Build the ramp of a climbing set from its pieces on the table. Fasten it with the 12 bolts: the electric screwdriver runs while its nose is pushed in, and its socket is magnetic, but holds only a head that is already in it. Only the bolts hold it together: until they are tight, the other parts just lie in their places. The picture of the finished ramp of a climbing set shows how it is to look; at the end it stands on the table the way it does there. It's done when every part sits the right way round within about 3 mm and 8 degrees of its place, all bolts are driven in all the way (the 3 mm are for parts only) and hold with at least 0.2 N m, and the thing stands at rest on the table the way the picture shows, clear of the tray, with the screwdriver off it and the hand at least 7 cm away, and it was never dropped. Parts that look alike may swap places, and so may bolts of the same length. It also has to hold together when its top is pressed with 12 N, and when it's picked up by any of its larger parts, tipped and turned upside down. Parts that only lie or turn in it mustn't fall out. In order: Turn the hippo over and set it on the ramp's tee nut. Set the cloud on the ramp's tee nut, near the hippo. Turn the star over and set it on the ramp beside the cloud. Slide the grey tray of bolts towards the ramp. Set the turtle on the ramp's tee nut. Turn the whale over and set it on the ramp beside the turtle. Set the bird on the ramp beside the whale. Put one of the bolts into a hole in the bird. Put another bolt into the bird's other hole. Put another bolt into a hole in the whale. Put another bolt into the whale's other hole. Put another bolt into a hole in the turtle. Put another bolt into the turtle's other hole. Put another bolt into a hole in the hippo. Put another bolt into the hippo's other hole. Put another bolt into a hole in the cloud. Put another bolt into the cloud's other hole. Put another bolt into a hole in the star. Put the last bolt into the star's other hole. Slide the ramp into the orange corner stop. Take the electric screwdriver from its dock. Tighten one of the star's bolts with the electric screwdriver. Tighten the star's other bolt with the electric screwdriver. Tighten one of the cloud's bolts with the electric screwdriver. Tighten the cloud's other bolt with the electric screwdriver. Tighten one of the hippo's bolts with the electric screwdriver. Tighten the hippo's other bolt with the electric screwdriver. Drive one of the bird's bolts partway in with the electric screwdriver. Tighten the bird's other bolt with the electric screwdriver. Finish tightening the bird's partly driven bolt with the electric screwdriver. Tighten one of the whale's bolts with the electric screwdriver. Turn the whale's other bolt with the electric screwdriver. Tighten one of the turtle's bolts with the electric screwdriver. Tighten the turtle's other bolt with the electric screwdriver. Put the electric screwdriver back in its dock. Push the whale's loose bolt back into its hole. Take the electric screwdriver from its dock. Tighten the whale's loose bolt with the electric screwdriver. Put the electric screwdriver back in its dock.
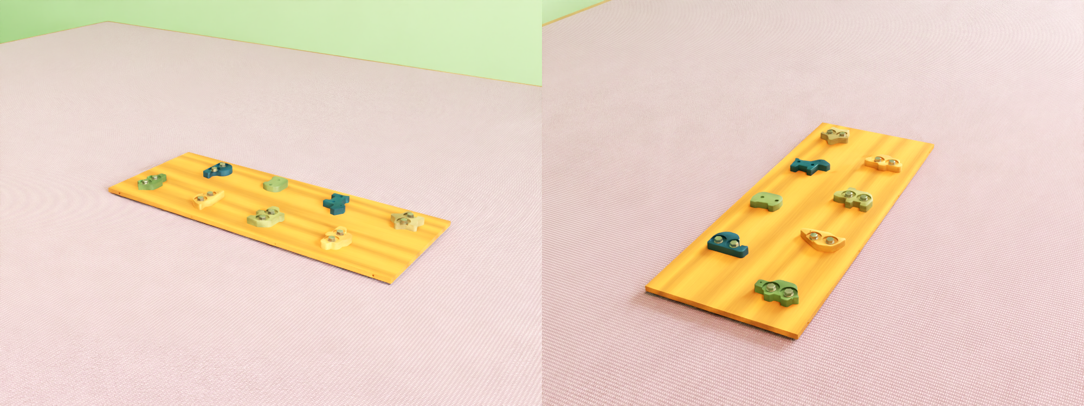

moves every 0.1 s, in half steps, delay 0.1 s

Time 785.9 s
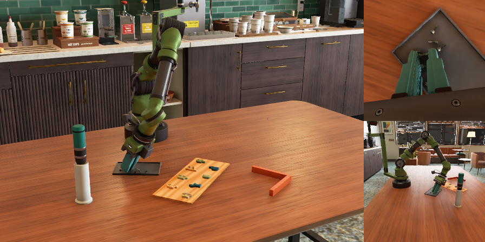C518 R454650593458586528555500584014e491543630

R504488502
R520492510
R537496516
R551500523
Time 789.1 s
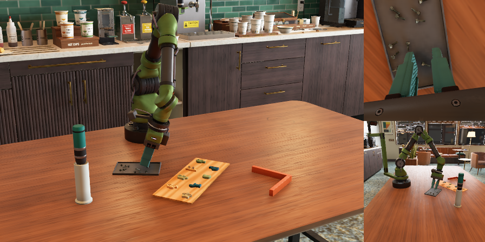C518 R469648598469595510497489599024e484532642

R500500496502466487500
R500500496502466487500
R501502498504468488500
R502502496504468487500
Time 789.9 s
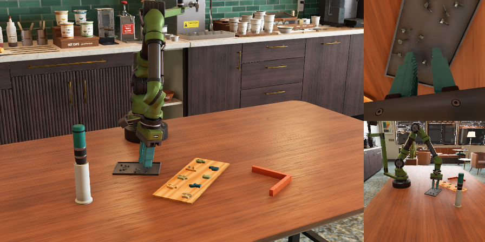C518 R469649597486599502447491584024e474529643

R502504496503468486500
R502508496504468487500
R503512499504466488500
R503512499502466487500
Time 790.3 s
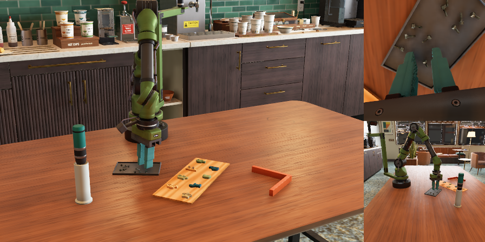C518 R470649597495600502429495571024e469530642

R501508498502472487500
R501504498501484494500
hold
hold
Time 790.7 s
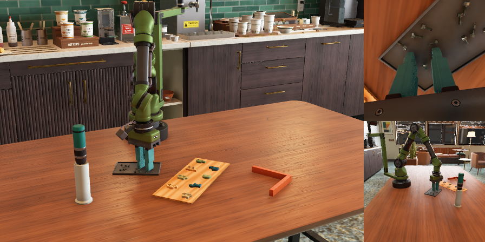C518 R470651596502600503416500555024e468531640

hold
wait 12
R500500500501500498489
R500502500
R502504501
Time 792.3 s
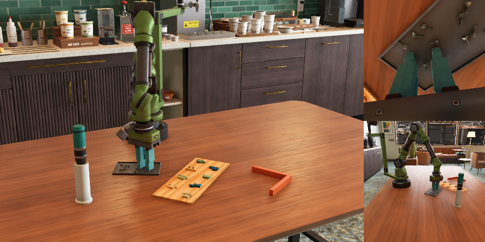C518 R470651596502600503416500555016e468531640

R502504501
R502504501
hold
R502504501500500500487
hold
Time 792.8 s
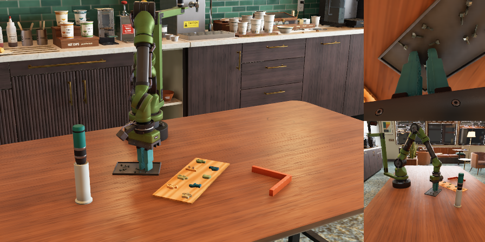C518 R470652596502600503417500555008e468531640

hold
hold
hold
hold
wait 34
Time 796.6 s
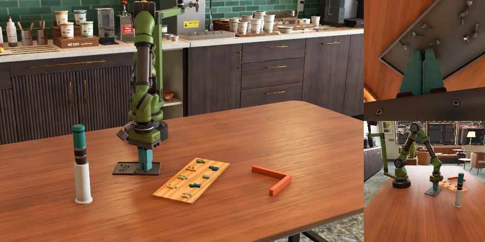C518 R470652596502600503417500555006e468531640

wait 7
R500500500
R502496501e509498504
R505488498503502504500
R514480498505502507500
R528474494511504514500
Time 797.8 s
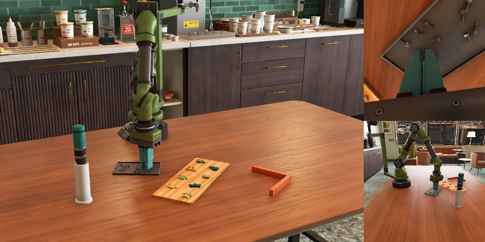C518 R471650596501600504417498556006e470531641

R544470488513510522500
R561472490516514535500
R572474491513516546500
R579480494503516557500
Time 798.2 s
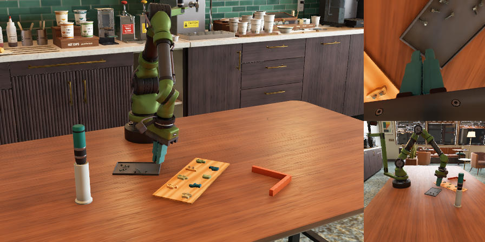C518 R484643594476596517427471562006e485534639

R580484500493516564500
R578486505480514564500
R573486505468512560500
R569490505457508555500
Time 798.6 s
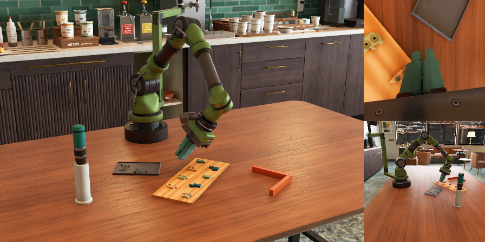C518 R501640594436576509454452574006e509547642

R565494503448504550500
R563498500443500543500
R559500498440496535500
R551506496444494528500
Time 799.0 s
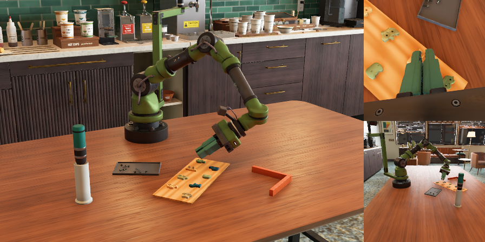C518 R514639594416553487467470590006e524558650

R539512497450494520500
R528516498462494513500
R519516498476496508500
R509512500487498503500
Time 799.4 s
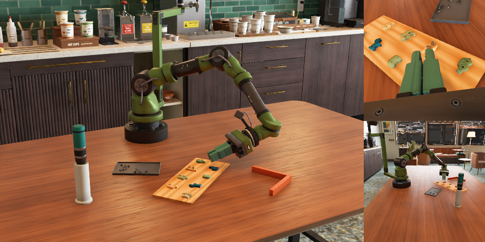C518 R522642593411532468466498594006e535574659

R504510500496498500500
hold
hold
hold
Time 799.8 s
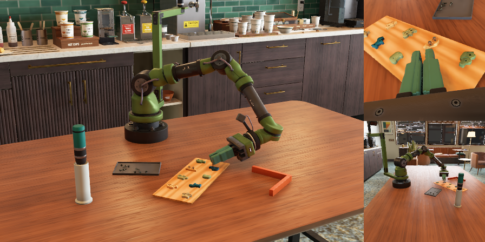C518 R522643593411531466465500594006e535576660

hold
hold
hold
hold
hold
hold
R500502500
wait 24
R498502499
R498504499
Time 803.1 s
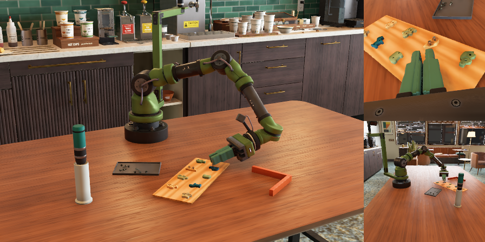C518 R522643593411531466465500594006e535576659

R498506499
R500506500
R500506500
R500506500
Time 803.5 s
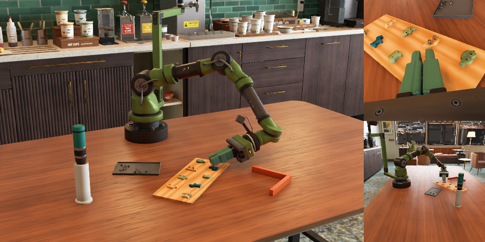C518 R522644593411531466465500594006e535576659

R500504500
R500504500
hold
R500502500
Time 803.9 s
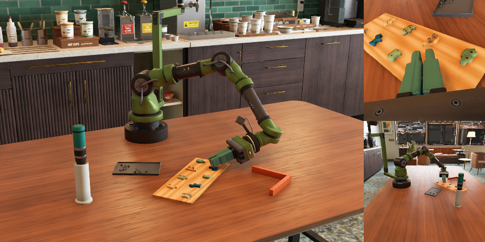C518 R522645593411531467465500594006e536577659

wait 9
R500500500500500500516
hold
hold
hold
hold
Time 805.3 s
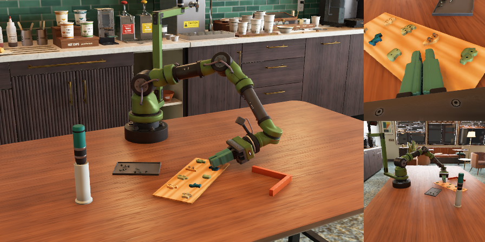C518 R522646593411531466465500594018e536577659

hold
hold
hold
hold
hold
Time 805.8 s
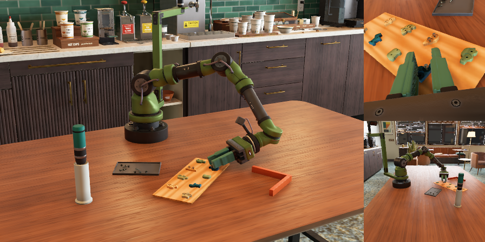C518 R522646593411531466465500594022e536577659

hold
hold
hold
hold
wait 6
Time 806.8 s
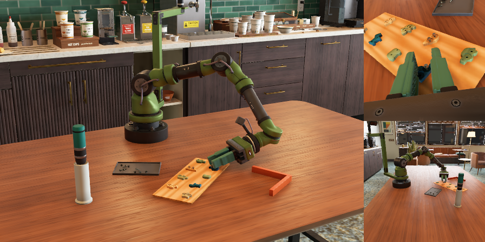C518 R522646593411531466465500594022e536577659

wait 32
R502498501
R502494501
R496488500504502497500
R485480499507504495500
R469476500513510487503
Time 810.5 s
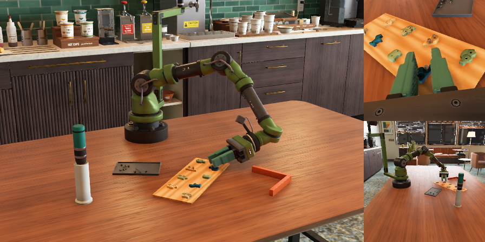C518 R521644593411533468466499594022e534574658

R450476502523516476500
R432482502529520465500
R419488502530524453496
R410492497526526444500
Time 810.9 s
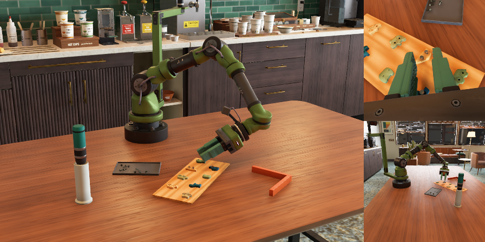C518 R509639594418555486476488596025e521554651

R405494493518528437500
R406498491507528436506
R408500492496530440500
R410504497486530444500
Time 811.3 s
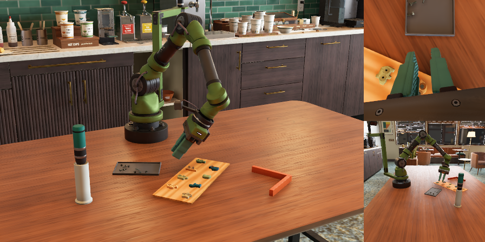C518 R491638593447584506488485598021e501539645

R409506504476530450500
R413508508473530460500
R422512513474530467500
R437514515477526475500
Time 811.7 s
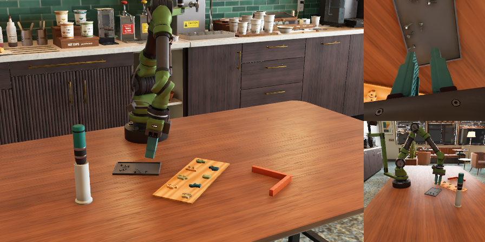C518 R469640594486599498512504599021e476527651

R454514513481518484500
R474514507488510492500
R490512502495506497500
R497510501
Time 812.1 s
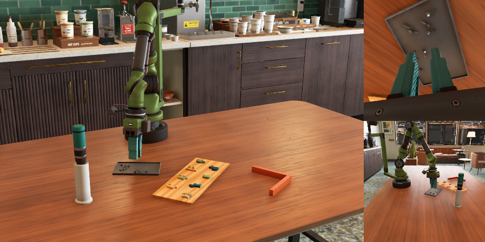C518 R461643596496599487524514596021e470525653

hold
hold
hold
hold
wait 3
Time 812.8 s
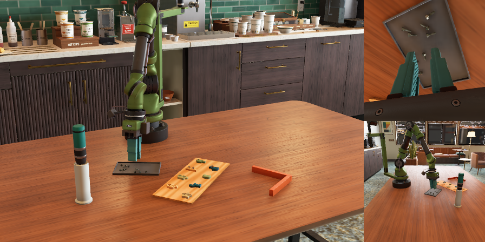C518 R461644596496599486525514596021e471526652

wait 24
R500500500500500500490
R499506497
R500514496
R500516496500498500500
R500516496
R500516496
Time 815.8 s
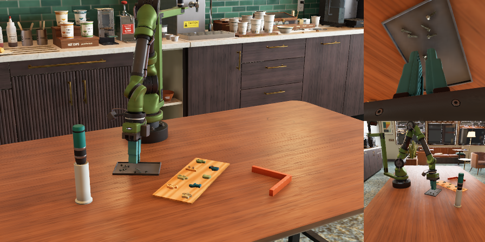C518 R461646595496599487525514596011e471527649

R499514497
R499512497
R499512497
R498510499
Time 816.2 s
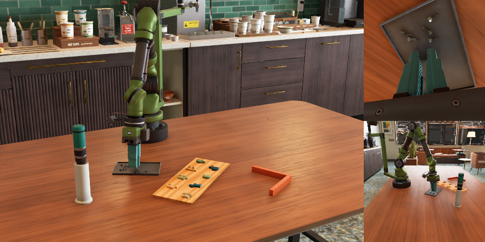C518 R461650594496599486525514596011e471528645

R500508500
R500506500
R500504500
hold
